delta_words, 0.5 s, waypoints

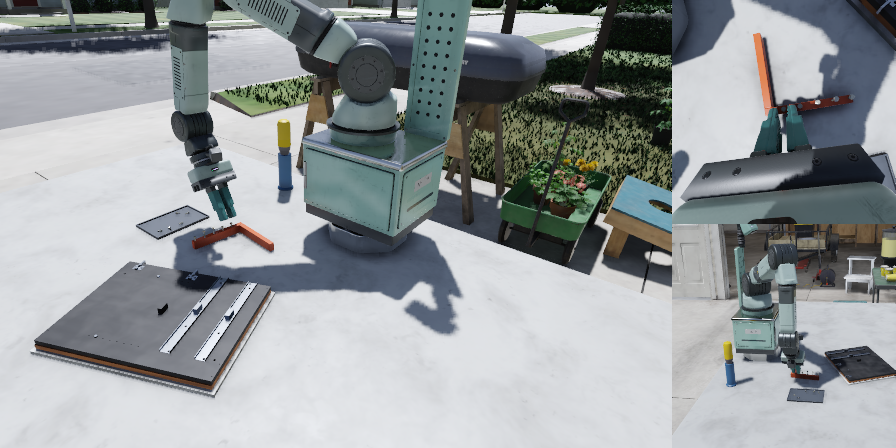R -247 478 901, 35 87 -34, -70 1 -71, 13. Camera 527, 1 48 88, 100 -3 0

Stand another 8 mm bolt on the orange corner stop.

R left 29 up 32 away 13 tipaway 6 ccw 18 tipleft 12 open 6
